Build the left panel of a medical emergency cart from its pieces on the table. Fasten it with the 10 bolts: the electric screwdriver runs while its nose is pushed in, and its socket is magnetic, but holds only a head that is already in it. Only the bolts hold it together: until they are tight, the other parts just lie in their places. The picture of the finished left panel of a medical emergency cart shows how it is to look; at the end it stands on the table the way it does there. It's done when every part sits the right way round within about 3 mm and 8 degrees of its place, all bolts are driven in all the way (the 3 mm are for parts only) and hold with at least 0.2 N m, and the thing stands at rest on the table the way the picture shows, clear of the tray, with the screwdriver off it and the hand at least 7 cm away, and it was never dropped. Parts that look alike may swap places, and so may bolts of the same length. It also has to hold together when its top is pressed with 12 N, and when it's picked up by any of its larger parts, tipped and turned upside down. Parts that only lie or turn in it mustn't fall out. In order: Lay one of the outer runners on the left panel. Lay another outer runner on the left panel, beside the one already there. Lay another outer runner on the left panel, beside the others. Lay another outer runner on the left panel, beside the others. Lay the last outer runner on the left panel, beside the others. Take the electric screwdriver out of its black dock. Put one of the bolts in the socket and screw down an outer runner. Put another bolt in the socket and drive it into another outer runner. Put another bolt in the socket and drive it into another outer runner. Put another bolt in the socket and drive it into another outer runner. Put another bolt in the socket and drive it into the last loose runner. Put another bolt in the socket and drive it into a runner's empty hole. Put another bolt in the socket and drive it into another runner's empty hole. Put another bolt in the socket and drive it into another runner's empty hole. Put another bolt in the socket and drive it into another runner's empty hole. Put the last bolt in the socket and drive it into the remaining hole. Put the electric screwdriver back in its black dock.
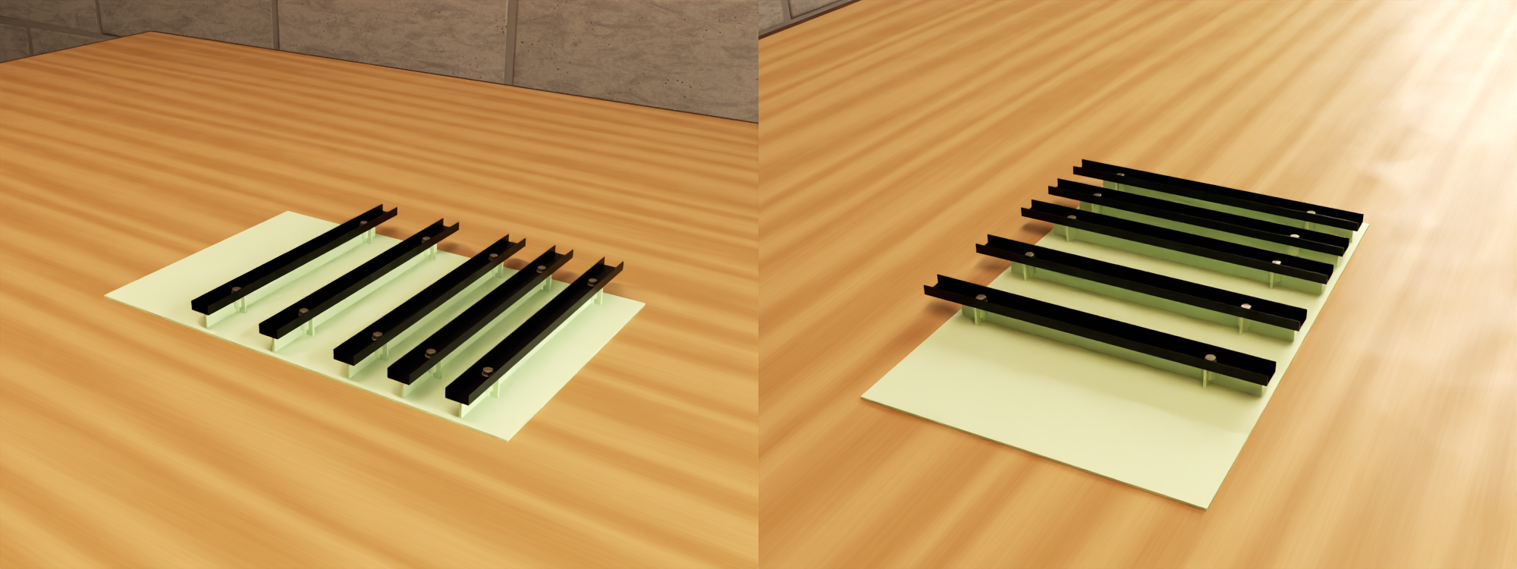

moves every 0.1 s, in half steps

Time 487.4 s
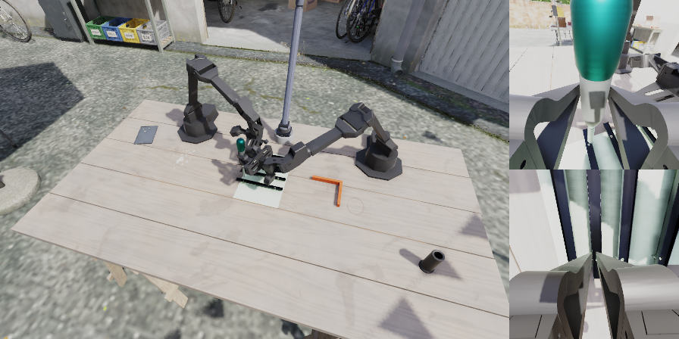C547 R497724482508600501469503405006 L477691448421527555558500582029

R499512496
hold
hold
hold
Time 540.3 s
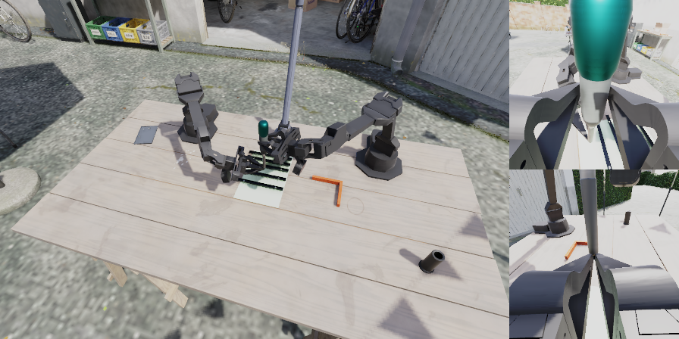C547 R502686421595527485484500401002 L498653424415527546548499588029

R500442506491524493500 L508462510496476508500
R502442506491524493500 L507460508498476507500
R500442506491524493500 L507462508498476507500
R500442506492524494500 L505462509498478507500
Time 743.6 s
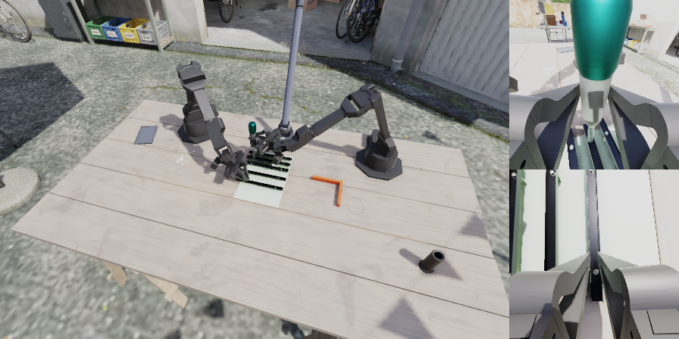C547 R484727444549585481468497405009 L488699483423528557560500580029

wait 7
L496476499
L497476503
L498478505
L498480505499502504500
L496476506498502507500
L492470507
L493472505
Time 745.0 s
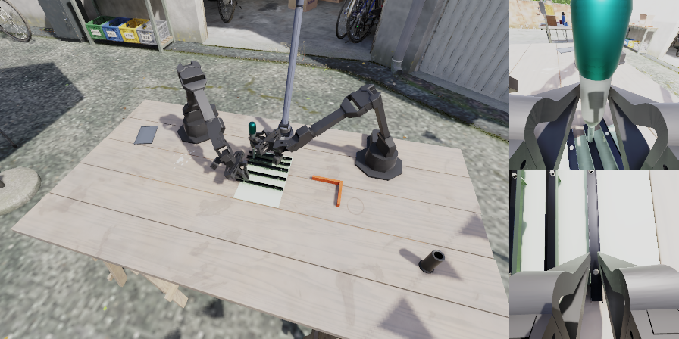C547 R484727444549585481468497405009 L487699483423528557560500580029

L494478502499500504500
L496482499
L496484499
L497490497
L499496496499498503500
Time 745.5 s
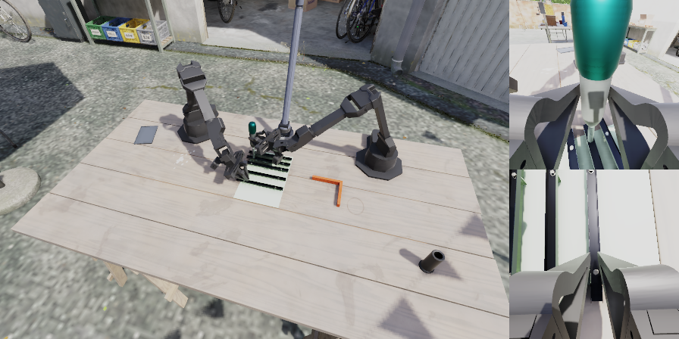C547 R484727444549585481468497405009 L487699483423528557560500580029

L499504496498498501500
L501510496497498499500
L501516496
L502518495495500498500
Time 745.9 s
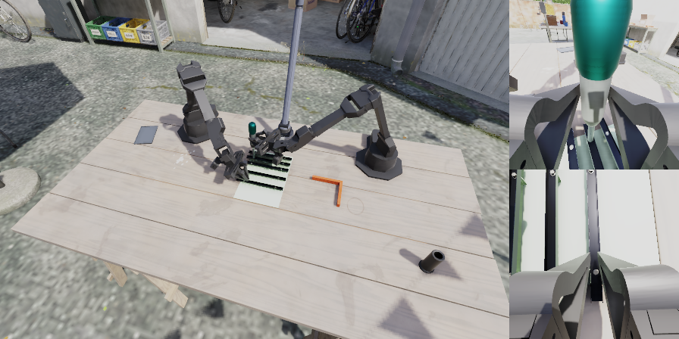C547 R484727444549585481468497405009 L487700483423528557559500581029

L502518495
L502516495495500498500
hold
L502516495
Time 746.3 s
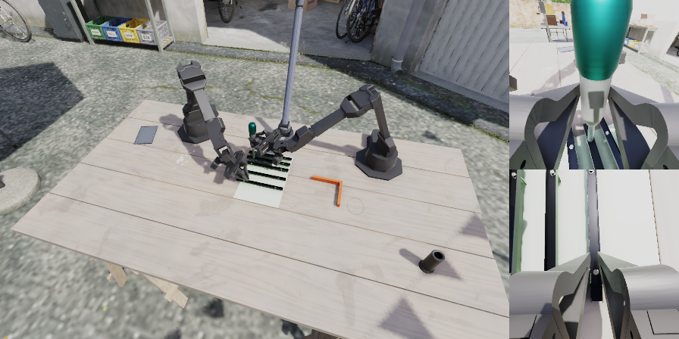C547 R484727444549585481468497405009 L487700483423528557559500580029

hold
L502516493
hold
L502516493
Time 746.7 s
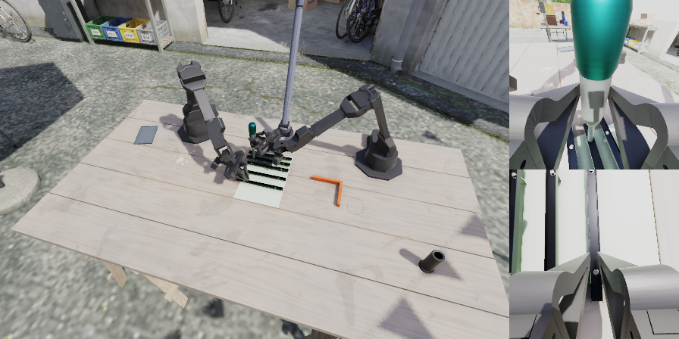C547 R484727444549585481468497405009 L487700483423528557559500580029

L502518493
hold
hold
hold
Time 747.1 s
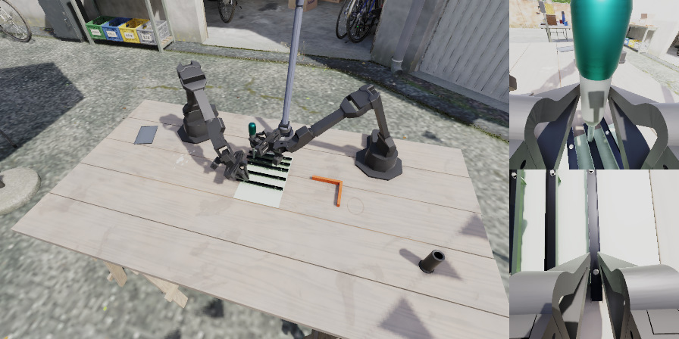C547 R484727444549585481468497405009 L487700483423528557559500580029

hold
R504500505502498499500
hold
hold
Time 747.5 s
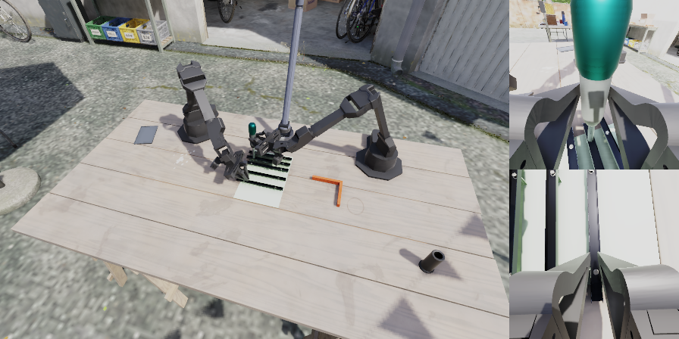C547 R484727444549585481468498405009 L487701483423528557559500580029

hold
hold
hold
hold
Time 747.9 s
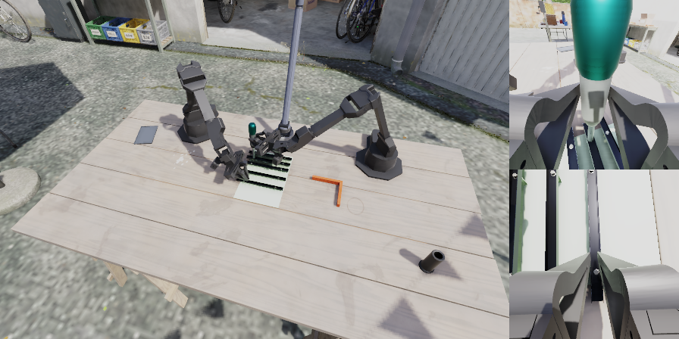C547 R484727444549585481468498405009 L487701483423528557559500580029

L502516495
hold
hold
hold
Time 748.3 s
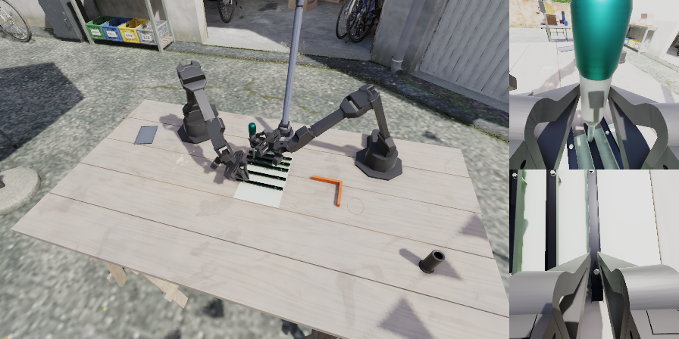C547 R484727444549585482468498405009 L487701483423528557559500580029

hold
hold
hold
hold
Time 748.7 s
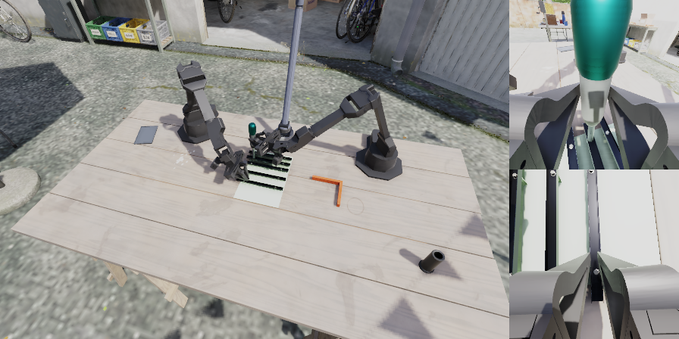C547 R484727444549585482468498405009 L487701483423528557559500580029

L502516493
hold
hold
hold
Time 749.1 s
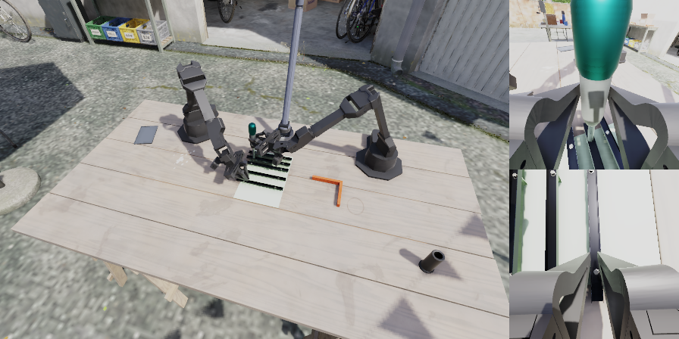C547 R484727444549585482468498405009 L487701483423528557559500581029

hold
L504516494
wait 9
L502514495
L501500497496500499500
L501486502496500501500
L501478502497498503500
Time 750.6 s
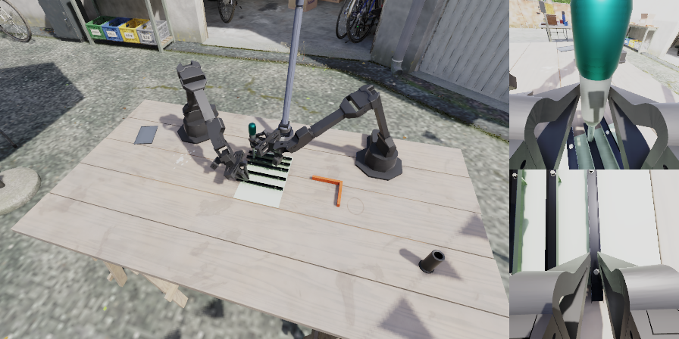C547 R484727444549585482468498405009 L487701483423528557559500581029

L501470502498494505500
L501466502499494509500
L499458503500494511500
L497446503500494511500
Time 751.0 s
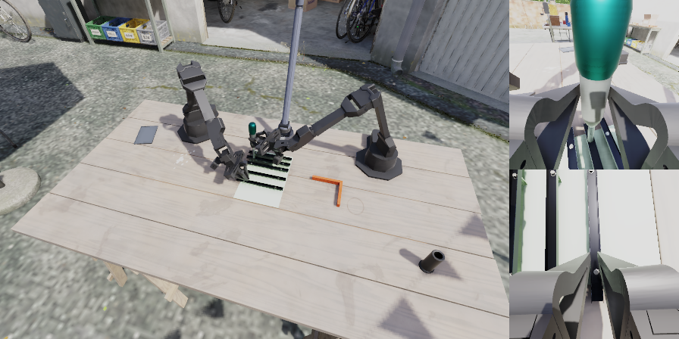C547 R484727444549585482468498405009 L487700483421528555557500582029

L492434503500496513500
L491424505
L493414505501498515500
L493402505
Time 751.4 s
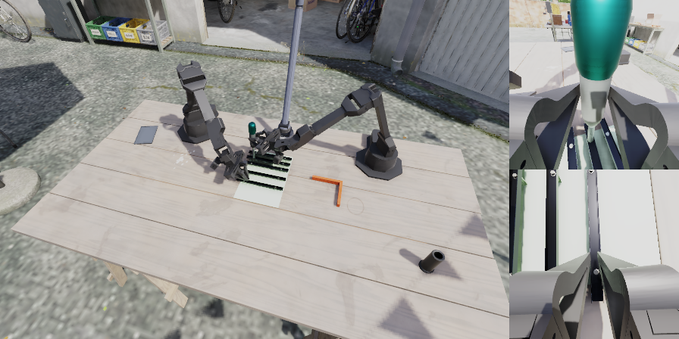C547 R484727444549585482468498405009 L487700483420529553555500583029

L492392503
L492392503
L492408503
hold
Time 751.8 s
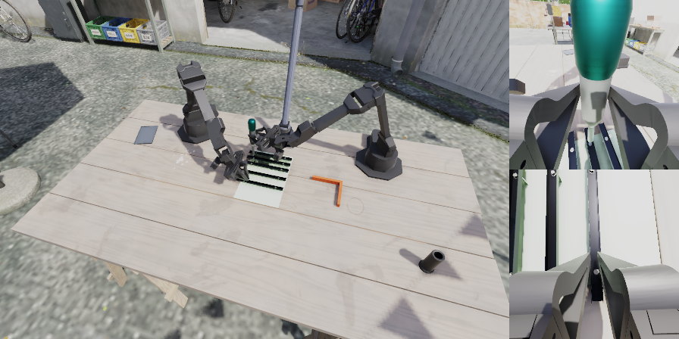C547 R484727444549585482468498405009 L487695483420528553555500584029

hold
hold
hold
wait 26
R504492499497498499500 L494432502
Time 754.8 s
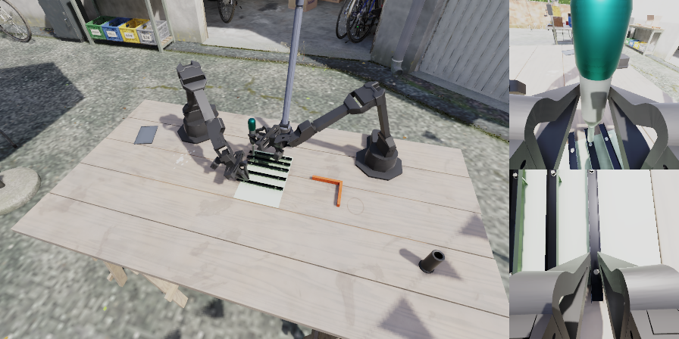C547 R484727444549585482468498405009 L487695483420528553555500583029

R506476492495500498500 L493434498
R505470490 L492432496
R507468489494500496500 L494426494501498515500
R506464487 L498422482502496512500
R506458485492502494500 L503420465501492510500
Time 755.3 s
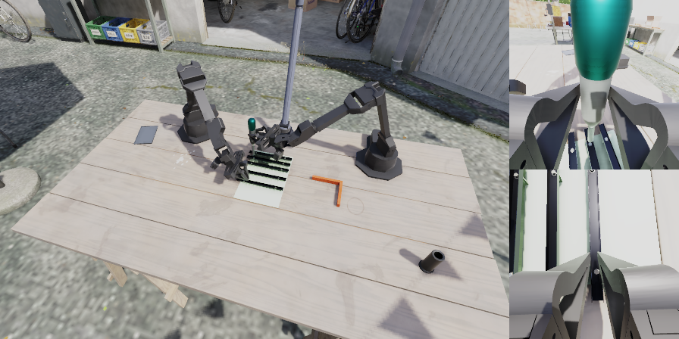C547 R484727444549585482468499405009 L487694483420528553555499584029

R505446483 L510414437501488510500
R502430482 L517412407500482513500
R491418486492500496500 L525416383500476511500
R472414493492498501500 L533422370500474511500
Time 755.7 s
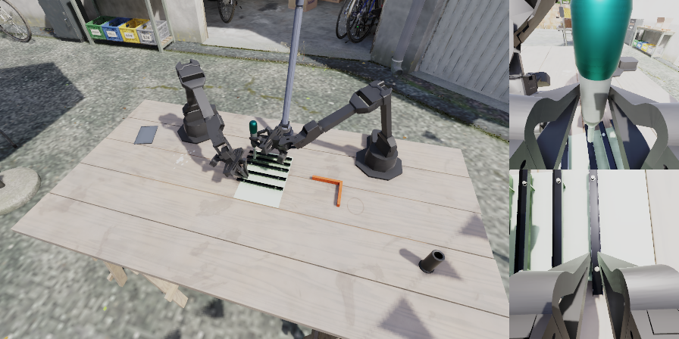C547 R483722444549586483468499405009 L489689470415528545547499588029

R442414499494496506500 L542426365500472511500
R415418500492494513500 L550428362500472511500
R390426506493492517500 L556430364500472511500
R374438516495494523500 L562430366500472511500
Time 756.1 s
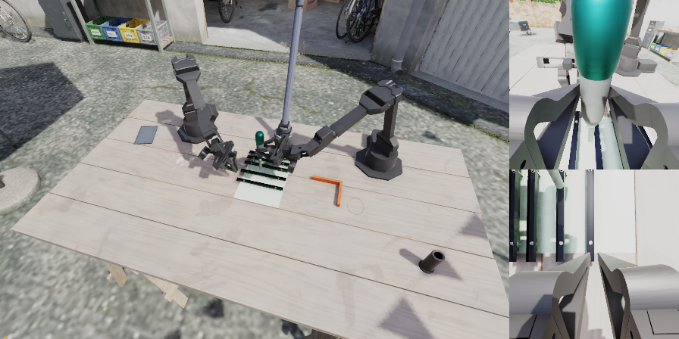C547 R471713445542589484472496404009 L496686448409527532533499594029

R367446525498494526500 L567432371497472510500
R363450531499494528500 L574434373497470510500
R363452537499496528500 L581436374497470510500
R365454543502498529500 L585440379497470510500
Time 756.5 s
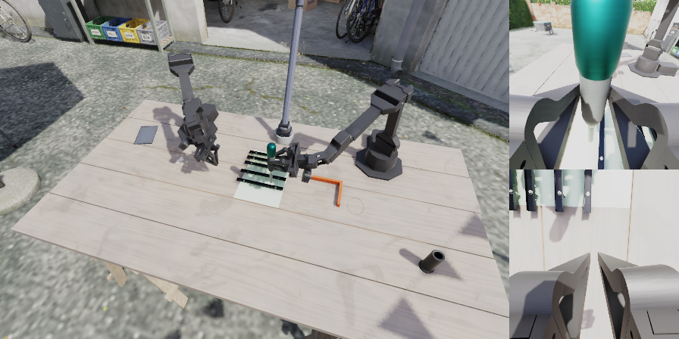C547 R449708451528595487476494403009 L508683427405527517517500598029

R367456550504500528500 L590442386497470510500
R370458558504500530500 L594442393497470510500
R379460559506502530500 L599442400497470510500
R388462556505502528500 L604442404496470508500
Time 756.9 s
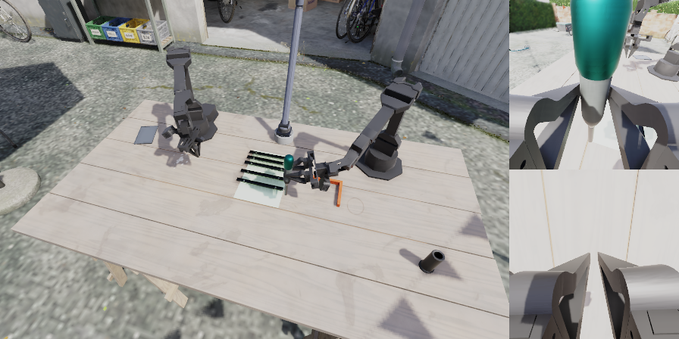C547 R429703460512599491476495403009 L522681409404527501501499600029

R409468549503502522500 L608444408494468508500
R430472537501502516500 L613446410494468508500
R454478527501502510500 L616448413494468508500
L621448416494468508500
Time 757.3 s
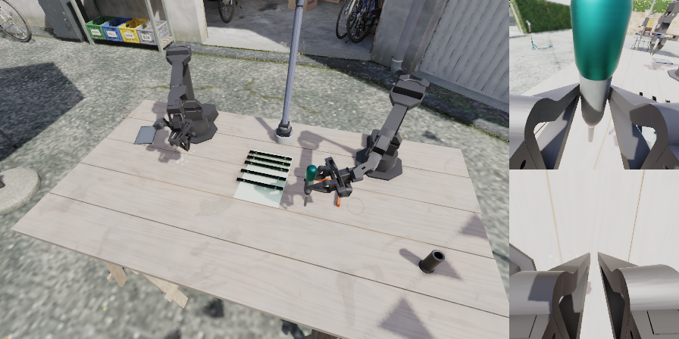C547 R419700465504600495475496403009 L539678394405527484483499599029

R487486506 L621446416494466506500
R494488502496500501500 L618444413492466507500
L612450408492466507500
L608460403496466506500
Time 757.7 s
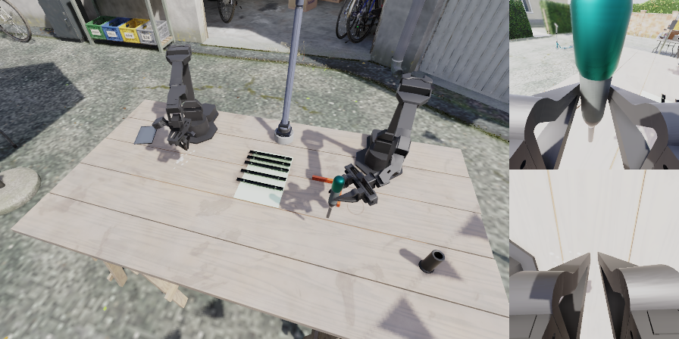C547 R418700466503600495475496403009 L558676379410526466465500594029

L611464404497466503500
L613462406495464504500
L618460408493464505500
L622460413493464505500
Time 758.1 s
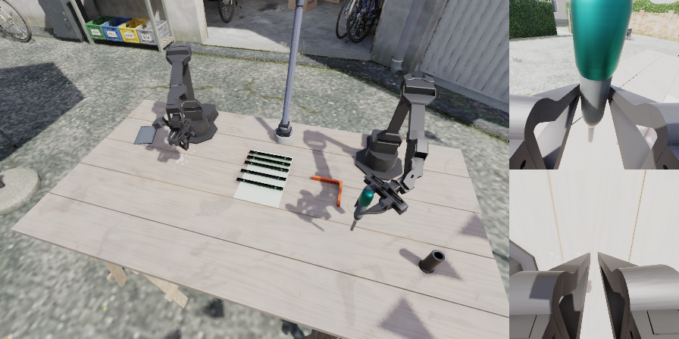C547 R418700466503600495475496403009 L576675366418527450448500586029

L629460419493464505500
L633458426493464505500
L638460433492464503500
L642460438492466503500
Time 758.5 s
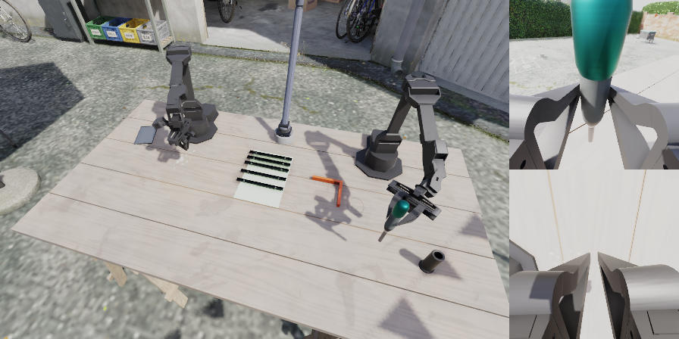C547 R418700466503600495475496403009 L596674355428527435433499574029

L644462446492466503500
L645460454492466503500
L645458460492466501500
L643456467492466501500
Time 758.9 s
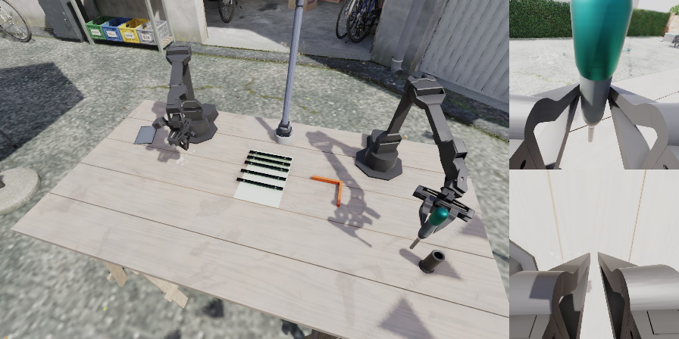C547 R418700466503600495475496403009 L619673348442527423420500561029

L633466475492468501500
L617484485494472500500
L592500489494478502500
L563510493494486502500
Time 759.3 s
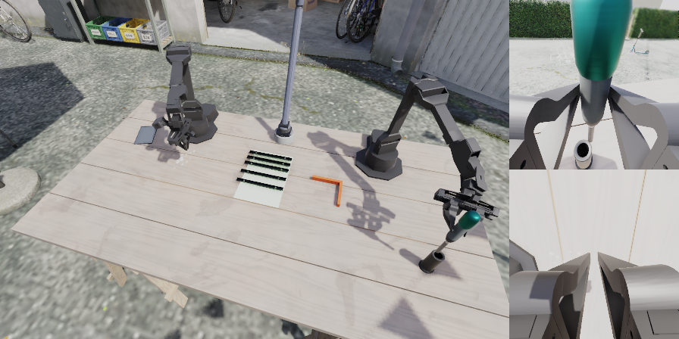C547 R418700466503600495475496403009 L637674346454526416412500548029

L537516498496490501500
L517514500
L506502500
hold
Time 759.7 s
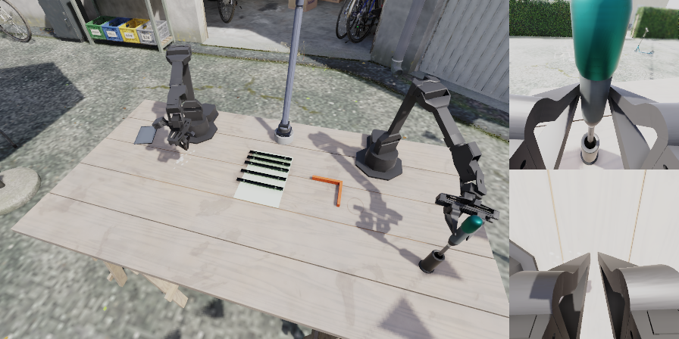C547 R418700466503600495475496403009 L640679346456527415411500546029

L504486499
hold
hold
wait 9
L501488497
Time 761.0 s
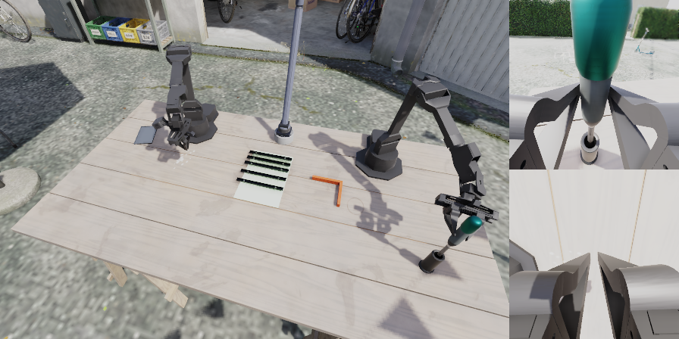C547 R418700466503600495475496403009 L640679346456527414411500546029

L499496498
L499506498
L497516499
L497528499494502502500
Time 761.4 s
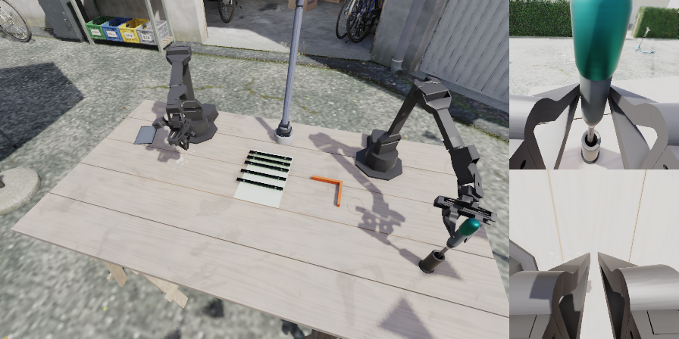C547 R418700466503600495475496403009 L640683346456527414411500545029

L496542499
L495552498
L499556496
L499548496
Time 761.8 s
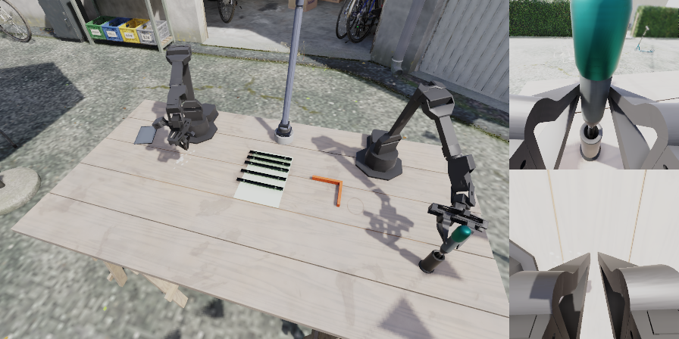C547 R418700466503600495475496403009 L640693346455527415412501547029

L499536496
L499522496
L497512497496500501500
L499504496
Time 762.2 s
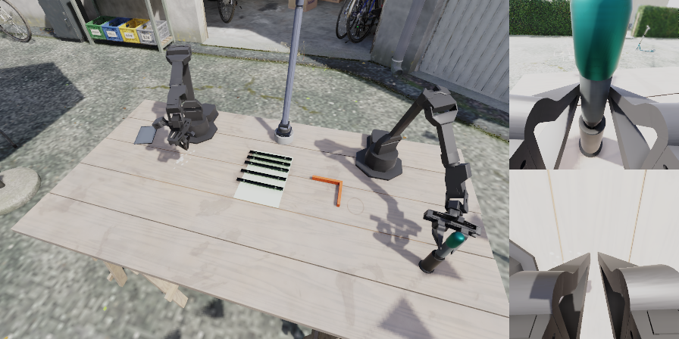C547 R418700466503600495475496403009 L640701346455527415411500546029

L497500499498500501500
hold
L497500497
L497496497
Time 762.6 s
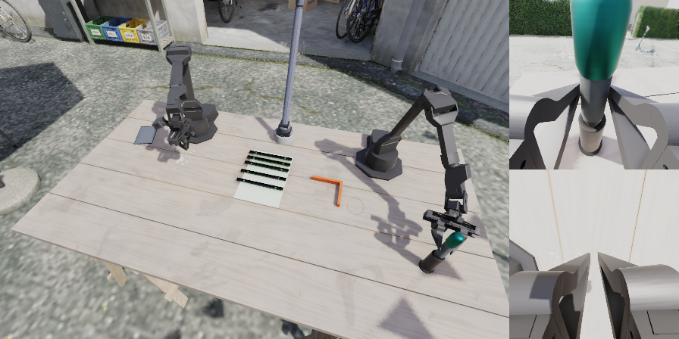C547 R418700466503600495475496403009 L640702346455527415411500546029

L496494495497500499500
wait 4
L496494495497500499527
hold
hold
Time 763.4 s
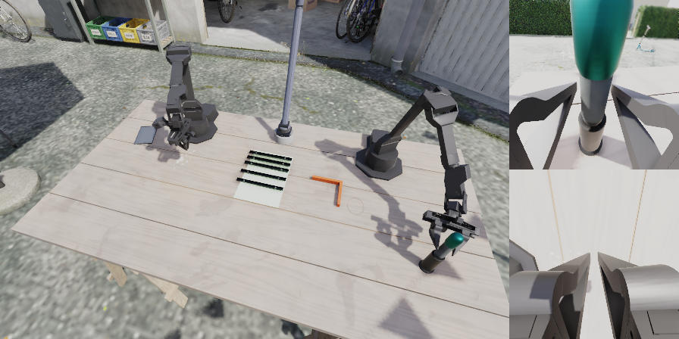C547 R418700466503600495475496403009 L640702346456527415411500546045

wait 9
L499486498
L500480500496500499500
L503476503
L508474510
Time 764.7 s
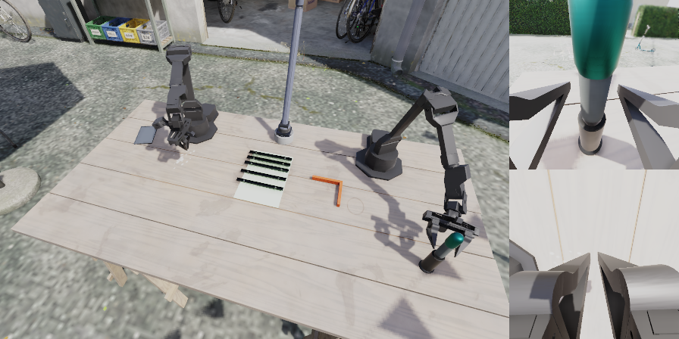C547 R418700466503600495475496403009 L640702346455528415411500546056

L514468521
L524460534494498500500
L530458545
L531458553
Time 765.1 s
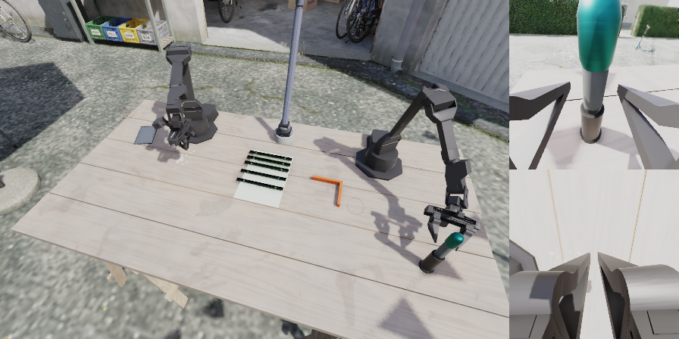C547 R418700466503600495475496403009 L643700352456527415411500546056

L528460552
L521464541494500500500
L514468527
L507472514
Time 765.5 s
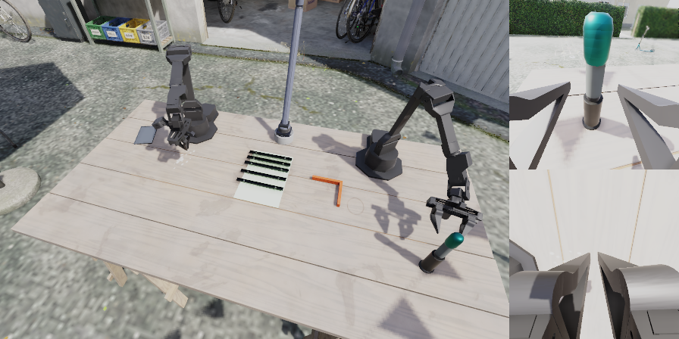C547 R418700466503600495475496403009 L646698358456527414411500546056

hold
hold
hold
hold
hold
hold
hold
hold
hold
hold
hold
hold
hold
hold
L503478501
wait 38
R499488496496500499540
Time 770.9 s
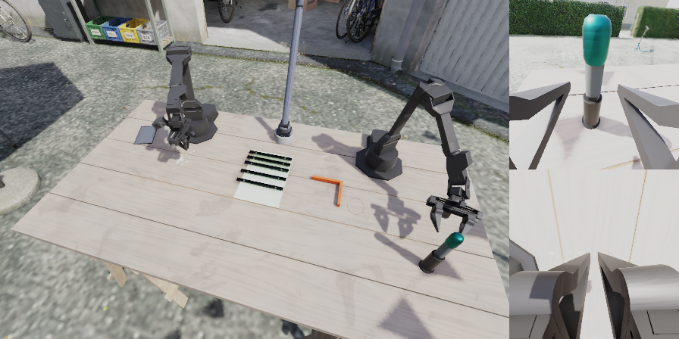C547 R418700466503600496475496403009 L646698358455527415411500546056

R499488496496500499540
R499488496496500499540
R499488496496500499538
hold
